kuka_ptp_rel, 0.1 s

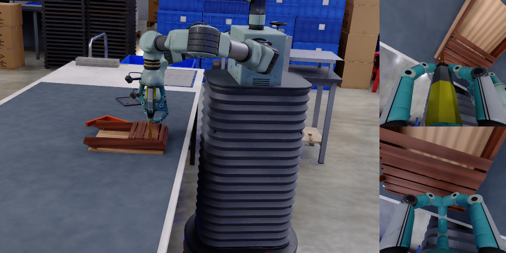R joints 76 3 -85 93 -138 108 -14, 433 98 74, 1 11 -99, -36 -93 -11, 0, tips 0 -6 132, 5 3 132, -6 3 131. L joints 111 46 -112 113 -108 94 -1, 451 229 177, 1 1 -100, 81 -59 0, 27, tips 0 20 144, 18 -13 145, -18 -11 145. Torso joints 310. Base. Camera 482 1782 652, -11 -94 -33, -99 10 5

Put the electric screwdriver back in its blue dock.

L: PTP_REL {A1 1.23, A2 -0.14, A3 0.33, A4 -0.09, A5 0.55, A6 0.94, A7 -0.45}
L: GRIP(11.6)
